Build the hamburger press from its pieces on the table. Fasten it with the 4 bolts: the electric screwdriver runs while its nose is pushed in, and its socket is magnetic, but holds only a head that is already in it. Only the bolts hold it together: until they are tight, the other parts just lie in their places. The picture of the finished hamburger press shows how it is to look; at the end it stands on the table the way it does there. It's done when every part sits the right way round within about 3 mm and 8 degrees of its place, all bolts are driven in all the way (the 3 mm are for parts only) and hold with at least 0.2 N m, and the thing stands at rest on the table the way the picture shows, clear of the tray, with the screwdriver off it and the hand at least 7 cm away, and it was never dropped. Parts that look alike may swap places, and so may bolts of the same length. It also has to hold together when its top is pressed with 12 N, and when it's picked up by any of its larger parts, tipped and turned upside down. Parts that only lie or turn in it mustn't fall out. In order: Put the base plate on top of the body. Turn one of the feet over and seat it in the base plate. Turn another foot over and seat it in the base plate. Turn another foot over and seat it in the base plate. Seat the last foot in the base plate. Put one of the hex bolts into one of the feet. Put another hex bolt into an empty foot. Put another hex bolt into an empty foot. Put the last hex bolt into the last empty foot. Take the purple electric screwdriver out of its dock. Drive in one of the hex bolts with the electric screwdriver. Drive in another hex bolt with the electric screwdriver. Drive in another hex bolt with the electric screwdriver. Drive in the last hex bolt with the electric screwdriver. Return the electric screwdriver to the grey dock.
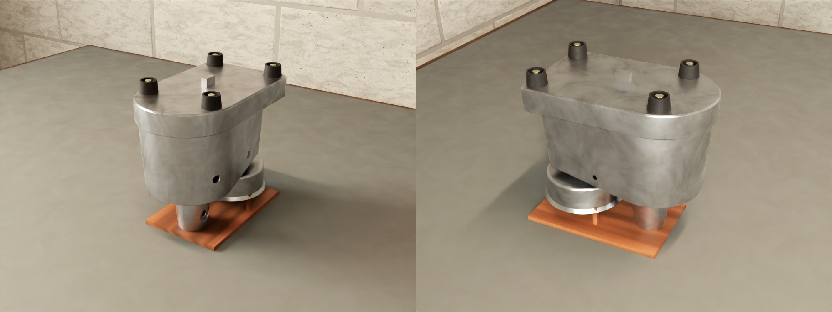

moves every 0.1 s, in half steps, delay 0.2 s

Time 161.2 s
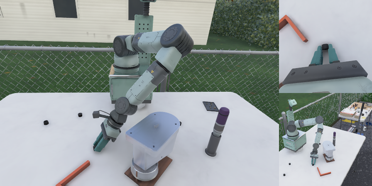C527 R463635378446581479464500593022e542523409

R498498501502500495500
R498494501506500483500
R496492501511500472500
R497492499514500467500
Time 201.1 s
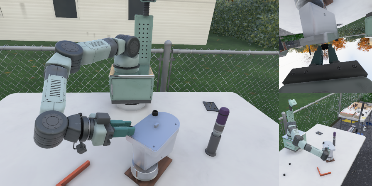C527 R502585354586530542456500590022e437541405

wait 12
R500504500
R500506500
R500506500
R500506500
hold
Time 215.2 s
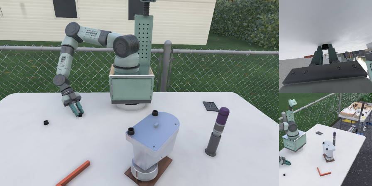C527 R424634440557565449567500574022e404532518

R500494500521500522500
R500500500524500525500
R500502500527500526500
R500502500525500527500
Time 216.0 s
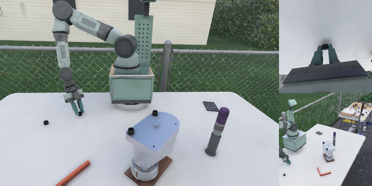C527 R424633440529592474567500574022e404505489

R500500500527500526500
R499500498525500527500
R502502499525500527500
R502502499527500526500
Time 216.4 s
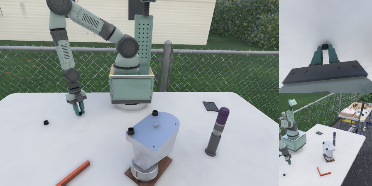C527 R425633440509599492568500574022e414494456

R500502500527500526500
R500500500525500529500
R502500499527498528500
R500502500527500526500
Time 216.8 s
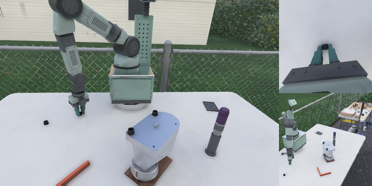C527 R424633440489599511568500573022e434494425

R501502502527500526500
R503502501527500526500
R501502502525500527500
R501506502518500521500
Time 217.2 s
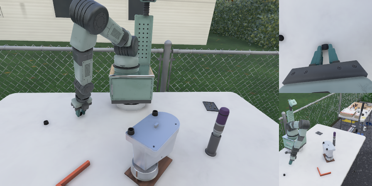C527 R424633440469590529568500574022e462503402

R500512500510498511500
R500512500
R500506500
hold
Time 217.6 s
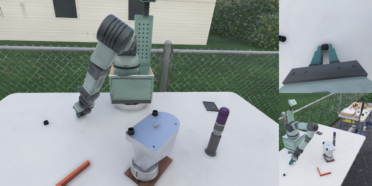C527 R424635440458582539567500574022e485517393

hold
hold
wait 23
R500500500500500500516
hold
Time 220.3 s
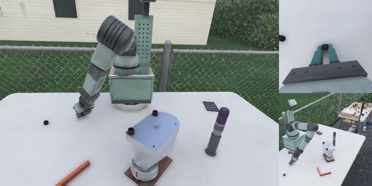C527 R424635440458582539567500574022e485518393

hold
hold
R500500500496502495500
R499494503488500485500
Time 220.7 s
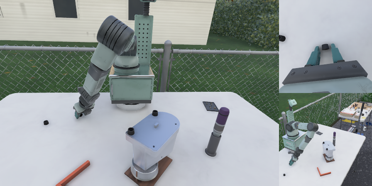C527 R424635440458582539567500574038e485518393

R497492503482500479500
R497492503477500477500
R497494503475500473500
R499494503475500473500
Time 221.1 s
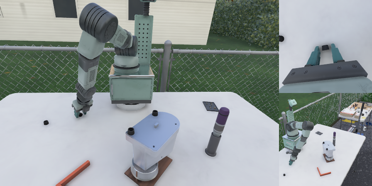C527 R424634440468590530568499574038e471509397

R496494501475500473500
R497496503475500473500
R499498503476500475500
R498500501476500475500
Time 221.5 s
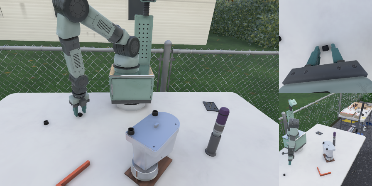C527 R423633441487598512567500574038e442496417

R496500501477500472500
R497500503477500472500
R499500503475500473500
R499502503475500473500
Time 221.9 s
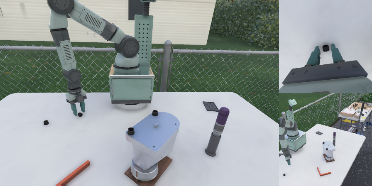C527 R423633441507600495567499574038e420492445

R498504501478500474500
R498506501479500478500e469550620
R498504501484500485500
hold
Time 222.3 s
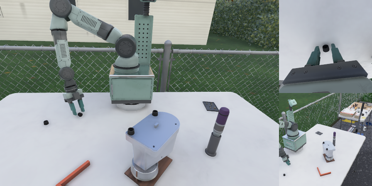C527 R422633441526594478567499574038e407499478

hold
hold
hold
hold
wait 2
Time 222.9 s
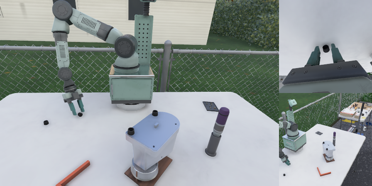C527 R422633441530591473567500574038e404504488

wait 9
R500506500
R501514502500498500462
R501512502
R500506500
hold
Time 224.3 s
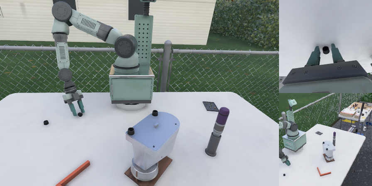C527 R422635442530591473566500575033e404506488

hold
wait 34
R500486500
R499464498
R502438493501500502500
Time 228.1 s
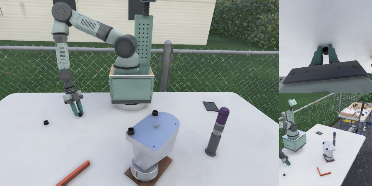C527 R422635442530591473566500575022e404506488

R504418488503498503500
R510408479507494508500
R514406469511492513500
R522412460514490516500
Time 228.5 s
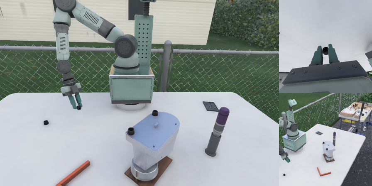C527 R423620440528593475565500576022e410494488

R528420454518486519500
R533426445516486522500
R536432440517486524500
R538438435517486524500
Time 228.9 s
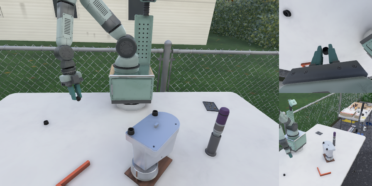C527 R428601430516598488558500581022e429472472

R539446431515488524500
R543454425513486525500
R547460425513486523500
R551464424513488523500
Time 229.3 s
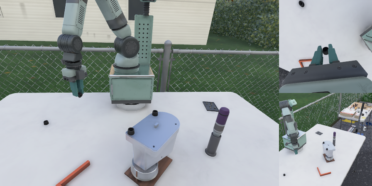C527 R436588416498600501550500587022e452461457

R555466424511488524500
R556470426511488524500
R560472425511488524500
R564476425509488524500
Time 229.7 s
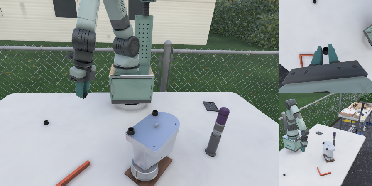C527 R448580399479597509541500591022e466460447

R566482425509488524500
R567488427509488524500
R569490432507488525500
R572490433507486525500
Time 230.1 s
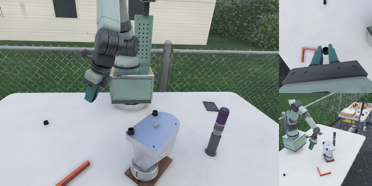C527 R462575382461591514533500594022e476464434

R573490433507486525500
R574492435507488525500
R575498438506488528500
R576502440504486528500
